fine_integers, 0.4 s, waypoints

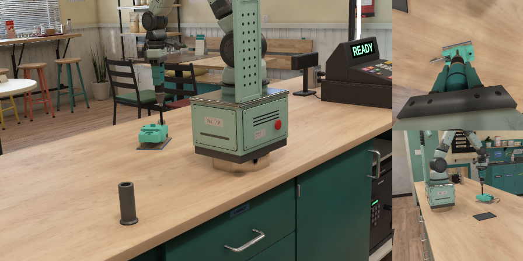R 392 -9 246, 1 0 -100, -50 87 0, 37. Camera -1038 1251 552, 68 -69 -26, -72 -69 -5
39175,-865,24642,-8132,30288,-9,3655

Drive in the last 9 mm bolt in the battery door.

39037,-814,24555,-8135,30295,-3,2678
